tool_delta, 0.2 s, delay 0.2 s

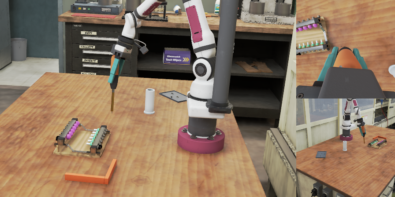R -115 473 1637, -28 95 -15, 34 24 91, 32. Camera 652, 1 31 95, 100 -5 0

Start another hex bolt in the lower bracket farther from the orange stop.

R477427515499498441468
